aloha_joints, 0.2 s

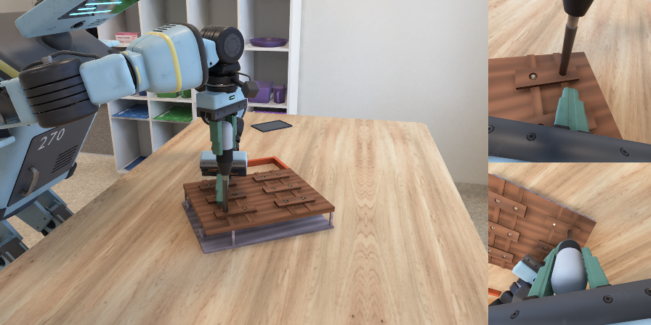R joints 136 20 -89 76 -80 98 -104, 584 -100 985, 1 -1 -100, -34 -94 0, 36. L joints 119 25 -104 93 -71 24 -29, 559 -59 835, 15 -79 -60, -98 -18 -1, 0. Torso joints 332. Base. Camera 837 -894 1286, -24 90 -38, 97 25 -1
[2.080, 0.443, -1.813, 1.616, -1.234, 0.413, -0.499, 0.00, 2.369, 0.345, -1.552, 1.320, -1.392, 1.717, -1.807, 0.33, 0.332, 0.000, 0.000, 0.000]

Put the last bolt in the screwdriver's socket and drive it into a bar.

[2.079, 0.442, -1.814, 1.614, -1.234, 0.414, -0.499, 0.00, 2.369, 0.345, -1.552, 1.320, -1.392, 1.716, -1.807, 0.24, 0.332, 0.000, 0.000, 0.000]
